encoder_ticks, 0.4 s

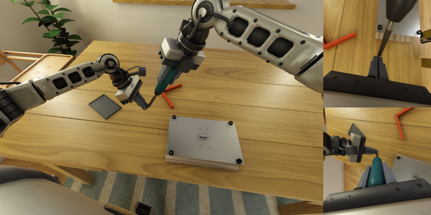R joints 84 5 -77 78 -89 78 37, 451 118 259, -4 42 -91, 55 -75 -37, 31. L joints 42 54 -51 96 -89 72 -59, 444 203 107, 2 -53 -85, -100 -5 0, 2. Torso joints 430. Base. Head 18 50. Camera 114 24 539, 61 20 -77, 31 -95 0
3001,2107,1177,2934,1038,2940,2465,31,2529,2657,1467,3137,1031,2873,1379,2,430,0,0,2048,2251,2617

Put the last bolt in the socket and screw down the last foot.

3012,2126,1183,2962,1047,2947,2725,21,2529,2657,1467,3137,1030,2872,1379,0,430,0,0,2048,2251,2617
